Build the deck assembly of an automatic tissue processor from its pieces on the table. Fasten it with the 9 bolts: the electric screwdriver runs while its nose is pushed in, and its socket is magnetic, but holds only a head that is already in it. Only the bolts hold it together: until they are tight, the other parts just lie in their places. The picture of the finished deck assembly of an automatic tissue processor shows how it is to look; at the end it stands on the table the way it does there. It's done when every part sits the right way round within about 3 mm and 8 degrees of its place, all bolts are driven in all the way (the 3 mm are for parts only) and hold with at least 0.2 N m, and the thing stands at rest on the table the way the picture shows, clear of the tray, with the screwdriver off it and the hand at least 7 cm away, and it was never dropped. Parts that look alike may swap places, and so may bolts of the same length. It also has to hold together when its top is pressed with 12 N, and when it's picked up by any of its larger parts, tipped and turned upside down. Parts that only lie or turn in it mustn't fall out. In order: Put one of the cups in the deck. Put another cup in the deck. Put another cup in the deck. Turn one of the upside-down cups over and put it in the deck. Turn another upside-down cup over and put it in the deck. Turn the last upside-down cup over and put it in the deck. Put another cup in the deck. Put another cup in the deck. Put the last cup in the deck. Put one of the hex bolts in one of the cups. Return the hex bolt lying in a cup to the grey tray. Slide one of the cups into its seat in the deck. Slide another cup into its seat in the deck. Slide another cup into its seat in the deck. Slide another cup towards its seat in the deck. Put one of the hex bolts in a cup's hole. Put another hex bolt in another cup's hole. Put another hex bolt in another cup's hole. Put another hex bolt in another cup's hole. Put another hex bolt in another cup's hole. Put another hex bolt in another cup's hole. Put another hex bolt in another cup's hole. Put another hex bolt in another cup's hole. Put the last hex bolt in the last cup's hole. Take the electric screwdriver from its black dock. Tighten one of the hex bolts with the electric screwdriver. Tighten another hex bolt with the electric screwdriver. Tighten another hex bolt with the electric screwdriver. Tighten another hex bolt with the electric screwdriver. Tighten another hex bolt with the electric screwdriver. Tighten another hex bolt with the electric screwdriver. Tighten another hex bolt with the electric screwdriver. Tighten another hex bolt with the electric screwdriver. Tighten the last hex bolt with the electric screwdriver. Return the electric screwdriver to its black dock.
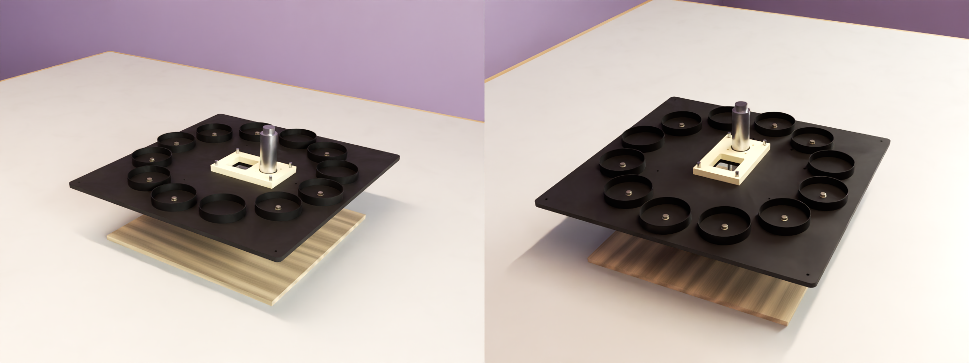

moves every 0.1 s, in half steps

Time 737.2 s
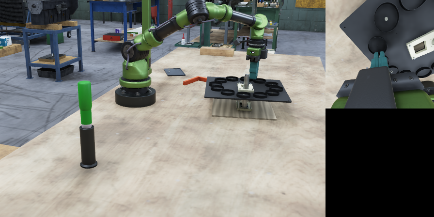C519 R597600641500600500451500413005e532528601

hold
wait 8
R500498500
R500494500
R498488501500498500500
R496484499500494500500
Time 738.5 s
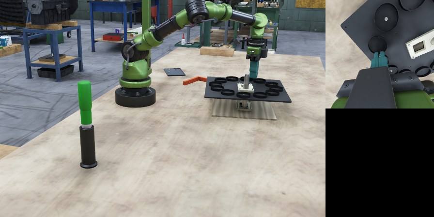C519 R597599641500600500452500412004e531528601

R487482498500480500500
R478480497500464500500
R466478495500444500500e475484483
R454478495498426501500
R447478495498414501500e464480474
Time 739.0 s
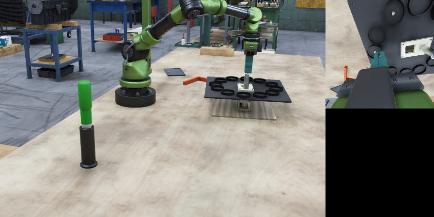C519 R591594640500600500485500401004e525523598

R446478495501408502500
R445482494501406502500
R445486494500406500500e463488472
R445488494500406500500
R445490494500408500500
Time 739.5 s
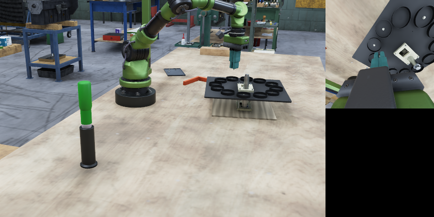C519 R574588638500600500573500432004e514519590

R449498492500412500500e468498475
R454510495498420501500
R465524495498438501500
R475532496501458502500
R487536498501478502500e507520485
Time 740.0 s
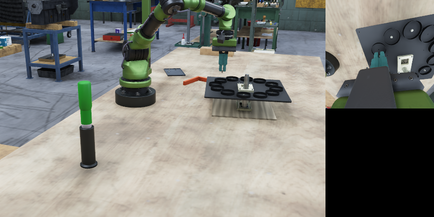C519 R563592637500600500600500491004e508519584

R498536501500492500500
R501526502
R500514500
R500508500500500500500
R500506500
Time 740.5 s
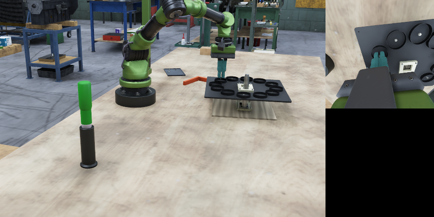C519 R563598637500600500600500494004e510522583

hold
hold
hold
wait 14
R500504500
R500506500
